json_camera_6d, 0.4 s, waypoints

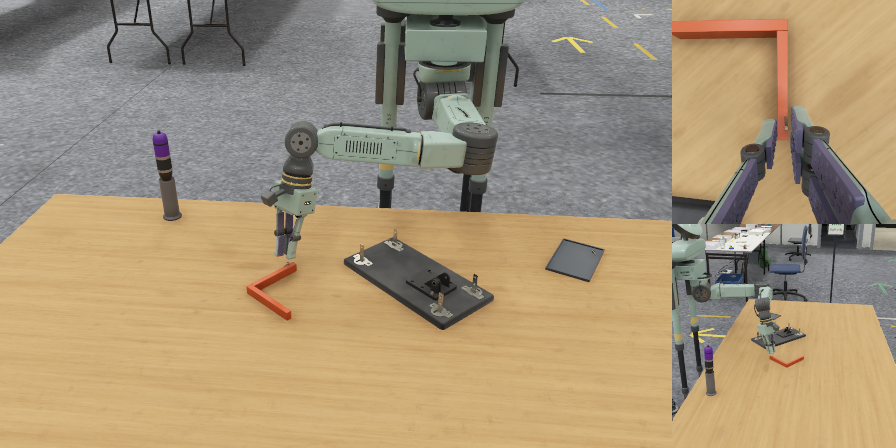R -105 55 1370, -14 94 32, -69 -32 64, 13. Base. Camera 788, -1 -87 -50
{"arm": {"position": [-0.105, 0.055, 1.370], "rotation": [-0.705, 0.128, -0.698, -0.695, -0.324, 0.642], "gripper": 0.013}, "base": [0.000, 0.000, 0.000]}

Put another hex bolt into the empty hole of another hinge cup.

{"arm": {"position": [-0.096, 0.053, 1.384], "rotation": [-0.509, -0.341, -0.790, -0.744, -0.287, 0.603], "gripper": 0.014}, "base": [0.000, 0.000, 0.000]}
